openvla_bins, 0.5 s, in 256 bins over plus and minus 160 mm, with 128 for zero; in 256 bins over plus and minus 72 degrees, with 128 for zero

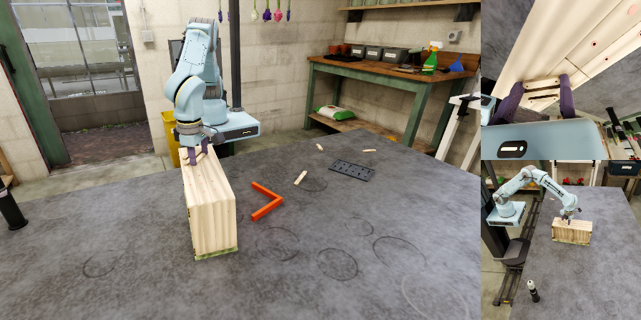R -128 1 708, 2 88 48, -34 46 -82, 60. Base. Camera 521, -2 -88 -48

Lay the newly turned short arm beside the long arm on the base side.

128 128 128 128 128 128 203 128 128 128
